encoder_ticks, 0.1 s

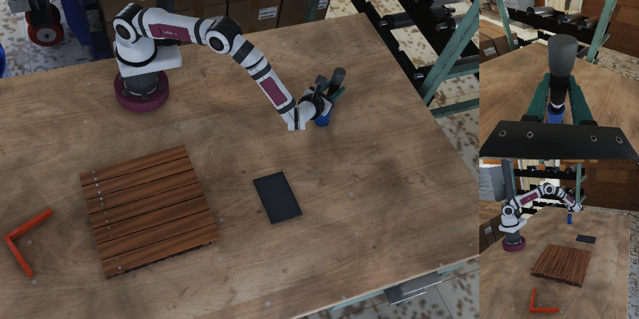R joints -41 63 69 57 85 26, 258 530 160, -51 80 -31, 84 54 0, 29. Camera 1003 -117 1210, -47 24 -85, 32 94 8
1577,2765,2832,2696,3016,2347,29

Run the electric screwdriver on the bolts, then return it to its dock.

1577,2722,2840,2681,3025,2379,0
